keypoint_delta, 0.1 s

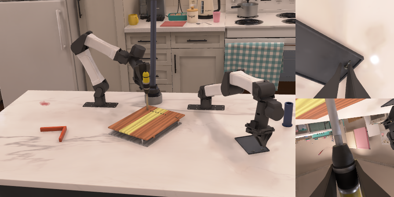R -50 701 1873, 34 25 -91, 94 -1 35, 32. L 446 847 1483, -17 98 -12, 54 -1 -84, 11. Camera 1634, -2 38 93, 100 6 0

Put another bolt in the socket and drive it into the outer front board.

R506488483503526508494526505 L500500500500500500500500500
